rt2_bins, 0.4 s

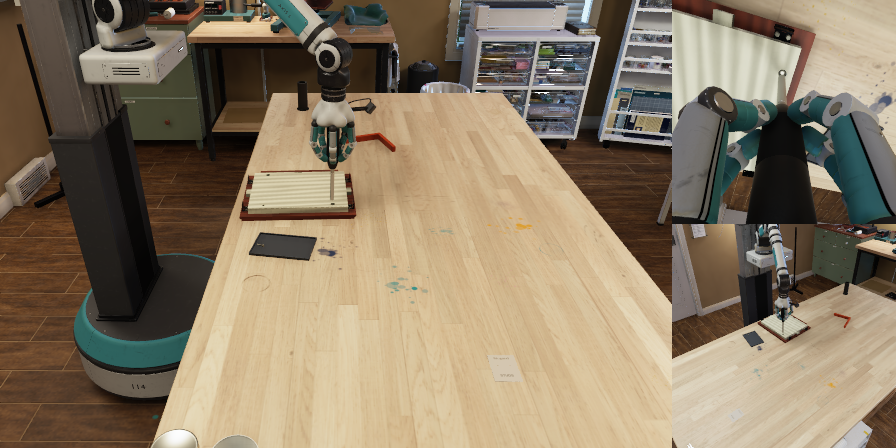R 643 -275 931, -2 -1 -100, -57 -82 2, 25, tips 0 -23 145, 19 -8 146, 12 14 146, -10 16 146, -21 -6 146. Base. Camera 685 -1567 1505, -2 86 -52, 100 3 0

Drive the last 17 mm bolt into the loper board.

0 128 128 136 128 128 128 240 128 128 128 128 128 128 128 128 128 129 129 128 128 128 128 128 128 128
